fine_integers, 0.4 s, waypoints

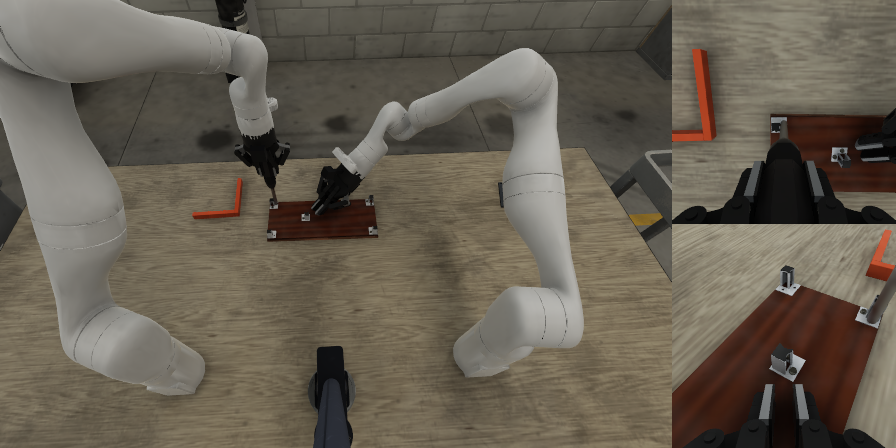R 479 9 39, -39 68 -61, 87 50 0, 13. L 508 140 175, 5 0 -100, 0 -100 0, 28. Camera -90 -4 813, 55 -3 -84, -5 -100 0
47911,886,3912,-11483,-19853,-5605,1288,50824,13984,17464,-31386,-11,-737,2809

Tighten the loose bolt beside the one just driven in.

47894,839,3689,-11519,-19862,-5575,1300,50825,14103,17526,-31370,-13,-692,44
